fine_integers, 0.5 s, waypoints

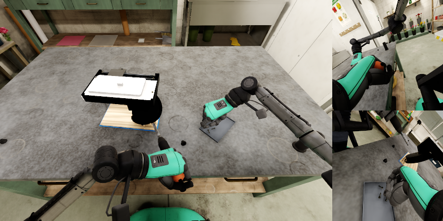R 465 -190 29, -1 5 -100, -21 98 6, 0, tips 19 43 100, 18 58 112, 6 43 64, -10 41 57, -21 41 52. L 233 -54 101, -17 -43 -88, -34 87 -36, 0, tips 36 -64 103, 20 -36 70, 6 -35 70, -9 -32 64, -22 -32 60. Base. Camera 136 -1 531, 64 -1 -77, -1 -100 0
46482,-19012,2935,3360,-31153,-868,0,1873,4332,10034,1834,5819,11222,620,4341,6448,-971,4085,5732,-2134,4054,5208,23339,-5417,10102,4420,-28008,6063,0,3561,-6358,10271,1983,-3632,7011,565,-3515,6955,-918,-3192,6398,-2221,-3190,5956,0,0,0

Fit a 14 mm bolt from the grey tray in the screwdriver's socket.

46459,-19013,2955,3360,-31155,-877,0,1725,3765,10618,1785,5689,10743,624,4388,7330,-971,4037,6627,-2119,3907,5977,20645,-8483,6794,2918,-29236,4327,0,3428,-6503,10217,2150,-4536,5517,536,-4313,5750,-930,-4470,5558,-2294,-4185,4938,-17,0,0
